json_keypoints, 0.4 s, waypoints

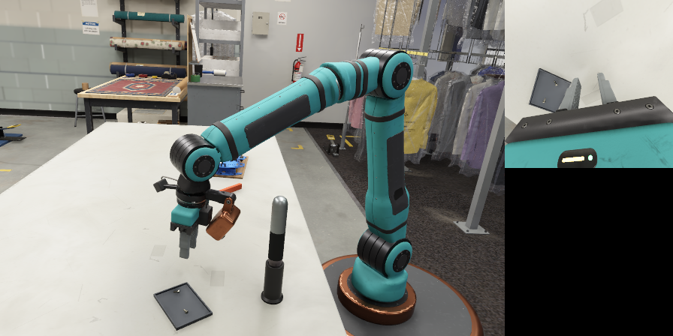R 701 241 63, 7 -6 -100, -37 -93 3, 32. Base. Camera 688 991 534, -16 -93 -34, -99 15 5
{"arm": {"points": [692.6, 248.8, 182.3, 710.3, 265.3, 61.9, 691.2, 216.9, 63.7]}, "base": [0.0, 0.0, 0.000]}

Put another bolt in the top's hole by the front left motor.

{"arm": {"points": [702.8, 327.4, 159.9, 717.0, 351.2, 40.3, 708.5, 299.8, 40.3]}}
